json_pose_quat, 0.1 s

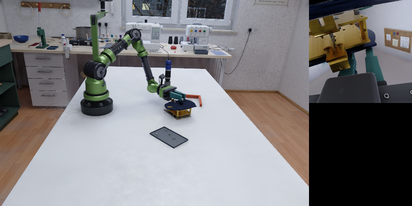R 450 -11 86, 67 -74 3, 74 67 0, 20. Camera 222 -1189 571, 7 91 -41, 100 -5 4
{"arm": {"position": [0.450, -0.011, 0.086], "rotation": [0.657, 0.281, 0.637, -0.291], "gripper": 0.020}}

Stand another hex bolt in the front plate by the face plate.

{"arm": {"rotation": [0.657, 0.281, 0.637, -0.290], "gripper": 0.024}}
